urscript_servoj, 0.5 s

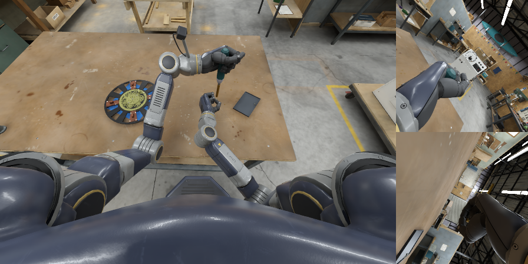R joints -12 2 -31 102 -67 -56 -16, 509 -91 861, 68 -71 -21, 72 69 0, 0, tips 18 41 106, 19 53 107, 7 45 63, -10 43 56, -22 42 51. L joints -10 39 -10 82 82 -67 30, 474 -143 1065, -51 -86 -4, -86 52 -4, 0, tips 34 -65 102, 20 -41 65, 5 -39 66, -9 -34 61, -22 -32 58. Torso joints 510. Base. Head 0 64. Camera 96 0 1350, 44 0 -90, 0 -100 0
servoj([-0.2009, 0.0414, -0.5430, 1.7757, -1.1659, -0.9822, -0.2868]) # right
rq_move(255) # right
set_thumb([0.018, 0.041, 0.106]) # right
set_index([0.019, 0.053, 0.107]) # right
set_middle([0.007, 0.045, 0.063]) # right
set_ring([-0.010, 0.043, 0.056]) # right
set_little([-0.022, 0.042, 0.051]) # right
servoj([-0.1719, 0.6806, -0.1680, 1.4356, 1.4341, -1.1751, 0.5275]) # left
rq_move(255) # left
set_thumb([0.034, -0.065, 0.102]) # left
set_index([0.020, -0.041, 0.065]) # left
set_middle([0.005, -0.039, 0.066]) # left
set_ring([-0.009, -0.034, 0.061]) # left
set_little([-0.022, -0.032, 0.058]) # left
set_torso([0.510])
set_base([0.000, 0.000, 0.0000])
set_head([0.0008, 1.1113])

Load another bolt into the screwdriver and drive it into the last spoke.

servoj([-0.2013, 0.0406, -0.5434, 1.7766, -1.1670, -0.9829, -0.2864]) # right
set_thumb([0.019, 0.054, 0.097]) # right
set_index([0.022, 0.040, 0.098]) # right
set_ring([-0.010, 0.044, 0.055]) # right
servoj([-0.1621, 0.7519, -0.1624, 1.3192, 1.5501, -1.3224, 0.4462]) # left
set_thumb([0.033, -0.067, 0.101]) # left
set_index([0.021, -0.046, 0.056]) # left
set_middle([0.005, -0.045, 0.056]) # left
set_ring([-0.011, -0.045, 0.055]) # left
set_little([-0.022, -0.040, 0.051]) # left
set_base([0.000, 0.000, 0.0001])
set_head([-0.0015, 1.1104])
